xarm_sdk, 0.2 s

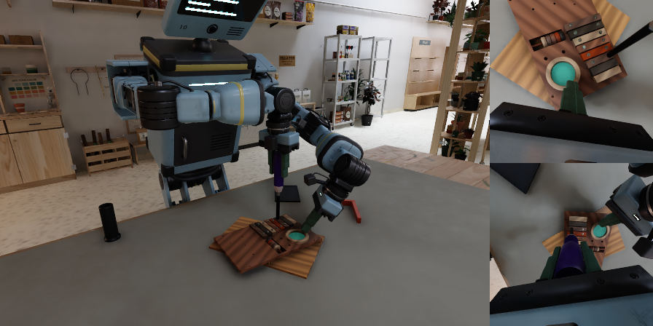R 433 53 190, -1 2 -100, 98 21 -1, 34. L 533 72 44, -34 -41 -84, -77 64 -1, 0. Base. Camera 1022 -445 472, -80 51 -31, 55 83 -3
right.set_servo_cartesian([433.3, 52.7, 190.4, -179.6, -1.4, 102.0])
right.set_gripper_position(265)
left.set_servo_cartesian([533.3, 72.3, 43.5, -179.6, -32.3, -130.3])
left.set_gripper_position(0)
base.move(0.0, 0.0, 0.0)

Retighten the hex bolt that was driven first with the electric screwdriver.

right.set_servo_cartesian([434.3, 53.1, 189.3, -179.6, -1.7, 102.0])
right.set_gripper_position(156)
left.set_servo_cartesian([531.6, 73.8, 34.7, -180.4, -32.0, -129.8])
left.set_gripper_position(2)
base.move(-0.1, -0.1, 0.0)
